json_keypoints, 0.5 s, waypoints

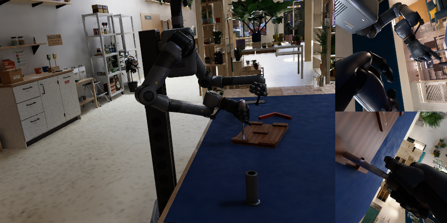R 346 -313 138, 33 -89 -32, 92 38 -11, 0, tips 69 94 79, 23 31 74, 6 27 62, -12 25 61. L 479 -11 190, 28 -96 -6, 82 27 -50, 4, tips 17 -32 108, 25 -61 109, 6 -44 75, -13 -40 67. Base. Camera 112 -1692 576, -10 96 -25, 99 7 -11
{"right": {"points": [306.0, -206.7, 175.8, 336.5, -317.1, 138.6, 354.9, -309.5, 136.5], "thumb": [68.5, 94.3, 79.0], "index": [23.4, 31.3, 73.9], "middle": [5.6, 27.3, 62.4], "ring": [-11.8, 24.9, 60.7]}, "left": {"points": [445.0, 103.6, 197.2, 489.1, -7.9, 184.2, 469.2, -14.6, 196.4], "thumb": [17.3, -31.6, 107.8], "index": [25.2, -60.9, 108.6], "middle": [5.6, -43.8, 74.5], "ring": [-13.1, -39.9, 66.6]}, "base": [0.0, 0.0, 0.000]}

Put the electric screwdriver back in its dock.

{"right": {"points": [344.1, -164.5, 156.1, 368.6, -281.9, 145.0, 385.4, -275.9, 136.0], "thumb": [67.2, 95.3, 79.1], "index": [23.4, 31.2, 67.8], "middle": [5.6, 31.2, 59.9], "ring": [-11.8, 28.1, 55.1]}, "left": {"points": [445.4, 103.8, 197.1, 489.4, -7.7, 184.1, 469.6, -14.4, 196.3], "thumb": [17.2, -31.7, 107.7], "index": [25.5, -60.9, 108.5], "middle": [5.6, -43.9, 74.2], "ring": [-13.3, -39.9, 66.3]}, "base": [0.1, 0.0, 0.000]}
